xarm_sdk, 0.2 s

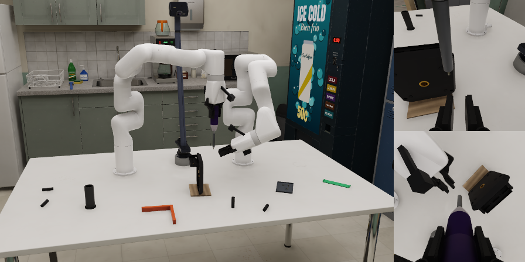R 324 86 368, 0 0 -100, 56 -83 0, 35. L 327 135 173, -29 -84 -45, -95 33 0, 14. Camera 1999 -379 785, -94 21 -28, 22 98 0
right.set_servo_cartesian([324.4, 86.3, 367.6, 179.8, 0.3, 34.3])
right.set_gripper_position(336)
left.set_servo_cartesian([326.9, 135.3, 172.8, 179.8, -63.4, -108.9])
left.set_gripper_position(134)

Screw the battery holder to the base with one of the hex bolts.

right.set_servo_cartesian([348.2, 47.5, 373.1, 180.0, 0.2, 33.6])
right.set_gripper_position(0)
left.set_servo_cartesian([326.8, 134.6, 173.8, 179.8, -63.4, -108.9])
